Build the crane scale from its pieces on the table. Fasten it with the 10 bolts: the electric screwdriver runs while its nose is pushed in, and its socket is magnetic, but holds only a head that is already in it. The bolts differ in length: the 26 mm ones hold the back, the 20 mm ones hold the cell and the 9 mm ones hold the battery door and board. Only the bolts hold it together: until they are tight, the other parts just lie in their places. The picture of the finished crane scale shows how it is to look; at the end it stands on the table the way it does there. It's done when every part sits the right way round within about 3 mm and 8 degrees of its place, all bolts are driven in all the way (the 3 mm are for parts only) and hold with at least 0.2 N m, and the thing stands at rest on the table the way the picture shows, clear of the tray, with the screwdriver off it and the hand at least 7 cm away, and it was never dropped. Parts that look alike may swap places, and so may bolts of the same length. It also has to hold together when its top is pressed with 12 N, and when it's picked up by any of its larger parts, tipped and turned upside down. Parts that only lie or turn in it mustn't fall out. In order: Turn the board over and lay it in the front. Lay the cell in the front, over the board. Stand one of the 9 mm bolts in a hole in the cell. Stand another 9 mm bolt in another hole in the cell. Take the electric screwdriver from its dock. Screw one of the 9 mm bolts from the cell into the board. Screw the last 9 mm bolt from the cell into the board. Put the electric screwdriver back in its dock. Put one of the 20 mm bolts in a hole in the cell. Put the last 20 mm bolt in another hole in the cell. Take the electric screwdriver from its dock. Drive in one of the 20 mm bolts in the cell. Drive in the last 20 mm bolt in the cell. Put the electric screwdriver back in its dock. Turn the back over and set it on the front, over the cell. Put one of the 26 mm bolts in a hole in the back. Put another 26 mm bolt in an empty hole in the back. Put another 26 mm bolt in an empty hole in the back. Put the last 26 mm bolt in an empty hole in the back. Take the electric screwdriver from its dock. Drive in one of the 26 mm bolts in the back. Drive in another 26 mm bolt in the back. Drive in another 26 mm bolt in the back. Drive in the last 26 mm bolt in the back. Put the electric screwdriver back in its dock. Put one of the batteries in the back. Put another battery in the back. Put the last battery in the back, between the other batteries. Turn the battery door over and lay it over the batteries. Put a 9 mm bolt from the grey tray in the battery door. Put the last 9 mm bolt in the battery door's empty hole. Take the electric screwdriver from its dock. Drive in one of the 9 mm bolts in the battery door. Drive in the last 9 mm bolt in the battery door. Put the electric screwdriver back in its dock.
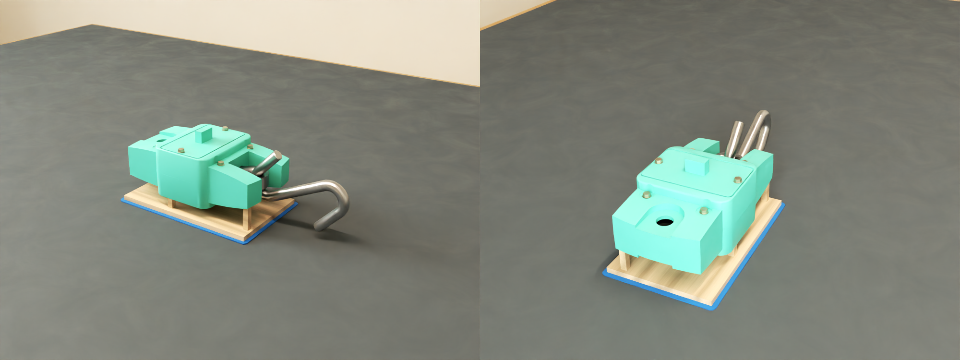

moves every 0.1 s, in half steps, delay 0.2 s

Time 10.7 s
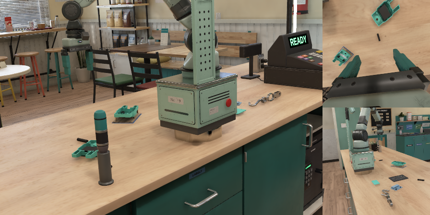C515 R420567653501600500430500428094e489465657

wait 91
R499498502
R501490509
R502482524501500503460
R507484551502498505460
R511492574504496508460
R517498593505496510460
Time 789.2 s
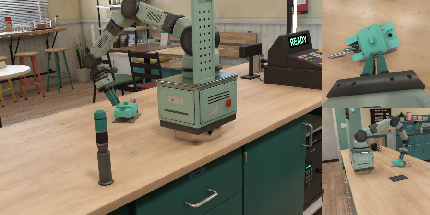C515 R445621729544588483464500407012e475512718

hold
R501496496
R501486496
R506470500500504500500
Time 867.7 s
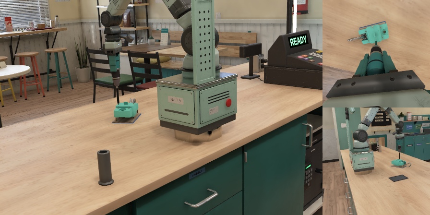C515 R447580728500600500475500403037e494468688

hold
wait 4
R500500500501500503500
R500494500
R500484500
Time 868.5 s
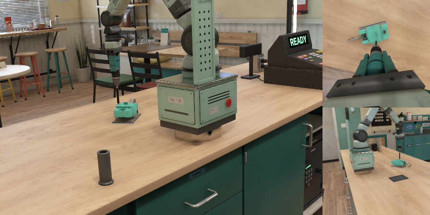C515 R447580728500600500475500403037e494467688

R499472502502500501500
R499472504
R499494502
R499512502
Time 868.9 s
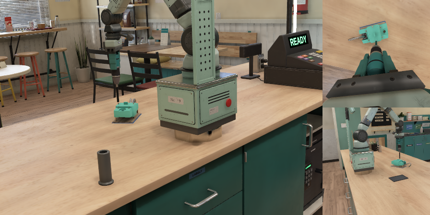C515 R447578727499600500475500403037e496466687

R500514500
R500508500
hold
hold
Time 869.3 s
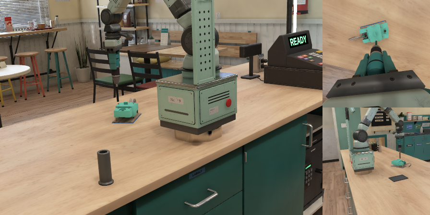C515 R447578728499600501475501403037e495467688

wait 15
R503500499
R503500497
R503502499
hold
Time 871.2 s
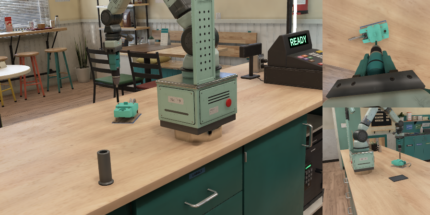C515 R447579728499600501475501403037e495467688

R500500500
R499498497
R501498498
R503498499
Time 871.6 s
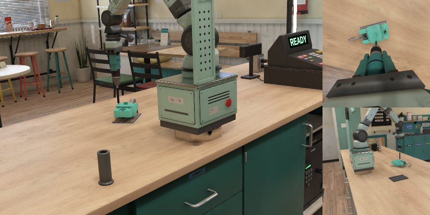C515 R447579728499600501475501403037e495467688

hold
R502500501
R501500503
hold
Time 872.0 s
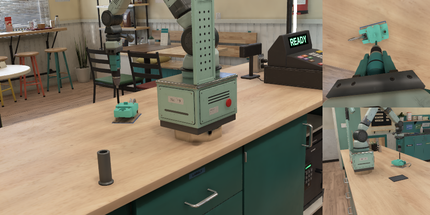C515 R447579727499600501475501403037e495467688

R499500502
R497500501
hold
R499500497
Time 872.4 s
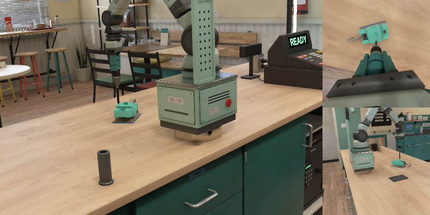C515 R447579728499600500475500403037e495467688

R501502496
hold
R502502501
R503502503
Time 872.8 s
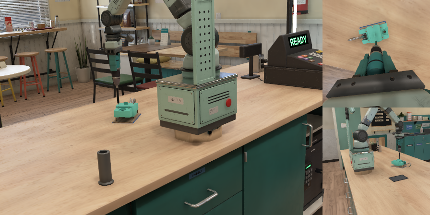C515 R447580727499600501475501403037e495467688

hold
R501504504
R497504501
hold
